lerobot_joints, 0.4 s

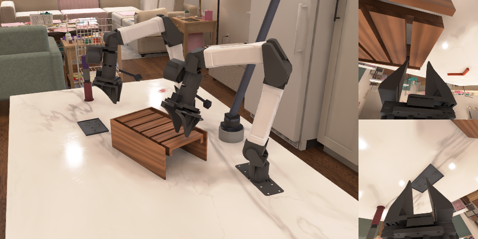R joints -1 13 90 68 89 30, 392 -279 879, 16 2 -99, 51 86 10, 36. L joints 45 -11 111 67 115 62, 266 146 896, 44 16 -88, -33 94 0, 45. Camera 699 1231 1443, -33 -86 -40, -93 36 0
{"right_j1.pos": -0.7, "right_j2.pos": 12.7, "right_j3.pos": 90.4, "right_j4.pos": 67.6, "right_j5.pos": 88.9, "right_j6.pos": 30.4, "right_grip.pos": 48, "left_j1.pos": 45.2, "left_j2.pos": -11.2, "left_j3.pos": 111.5, "left_j4.pos": 67.0, "left_j5.pos": 115.3, "left_j6.pos": 61.6, "left_grip.pos": 61}

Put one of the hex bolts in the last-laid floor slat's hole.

{"right_j1.pos": -1.3, "right_j2.pos": 32.3, "right_j3.pos": 72.6, "right_j4.pos": 71.4, "right_j5.pos": 87.6, "right_j6.pos": 62.1, "right_grip.pos": 22, "left_j1.pos": 31.1, "left_j2.pos": -7.1, "left_j3.pos": 101.8, "left_j4.pos": 70.6, "left_j5.pos": 103.7, "left_j6.pos": 37.1, "left_grip.pos": 61}
